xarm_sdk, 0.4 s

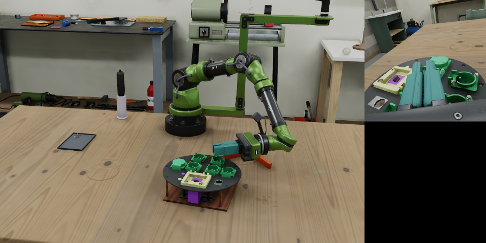R 454 161 885, 33 -94 -5, -94 -33 2, 6. Camera 1726 242 1466, -92 -14 -36, -15 99 1
arm.set_servo_cartesian([454.2, 161.2, 885.1, 161.7, -86.9, -52.2])
arm.set_gripper_position(54)

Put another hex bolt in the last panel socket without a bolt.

arm.set_servo_cartesian([467.3, 191.4, 863.0, 136.3, -87.9, -26.2])
arm.set_gripper_position(31)
